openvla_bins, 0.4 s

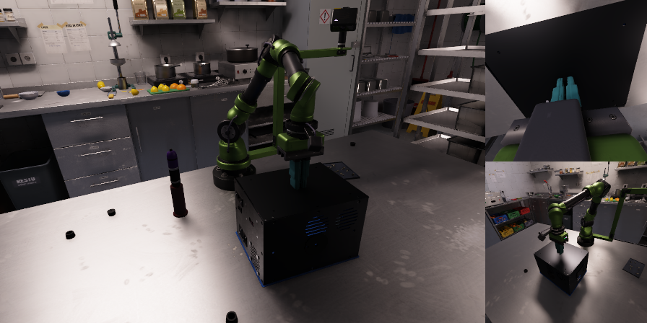R 135 50 664, 4 91 42, 95 -16 25, 8. Camera 524, -3 -91 -42

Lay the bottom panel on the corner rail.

127 129 127 128 127 127 0
